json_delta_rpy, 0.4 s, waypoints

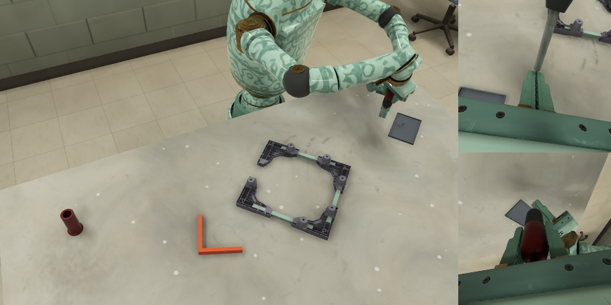R 572 -107 252, -7 43 -90, -93 29 21, 32. L 557 -27 102, 14 -79 -60, -99 -17 0, 2. Base. Camera 774 -1204 1086, -41 51 -75, 78 63 0

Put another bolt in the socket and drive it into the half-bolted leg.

{"right": {"position": {"x": -0.2, "y": -0.4, "z": 2.1}, "rotation": {"roll": 0.1, "pitch": 0.1, "yaw": 0.1}, "grip": 0.00}, "left": {"position": {"x": -0.1, "y": 0.6, "z": -0.3}, "rotation": {"roll": 0.3, "pitch": 0.3, "yaw": 0.5}, "grip": 0.38}}
